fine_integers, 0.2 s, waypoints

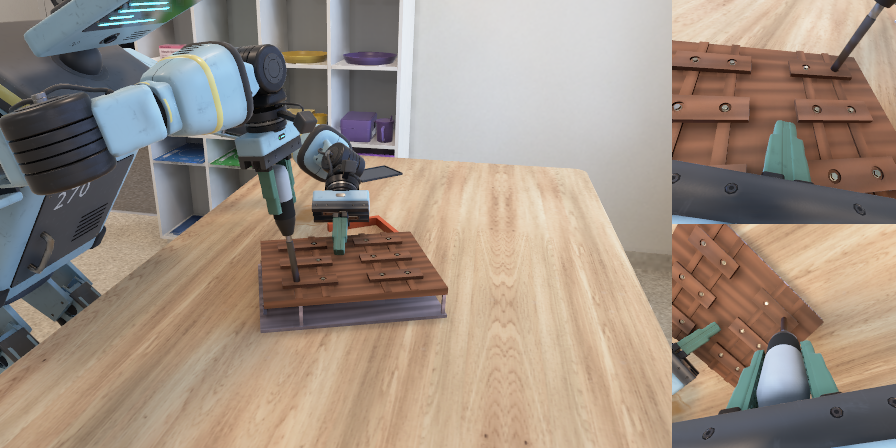R 531 -76 971, 14 5 -99, -19 -98 -7, 36. L 588 68 832, 16 -82 -55, -98 -18 -3, 0. Base. Camera 837 -895 1286, -24 90 -38, 97 25 -1
53063,-7632,97112,-30597,2997,-2070,3601,58828,6848,83199,17830,-15140,9941,0,0,0,0

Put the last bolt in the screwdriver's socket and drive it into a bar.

53117,-8998,97504,-30470,3137,-1849,2598,58459,6791,80158,18306,-15412,9206,0,-18,-1,-1
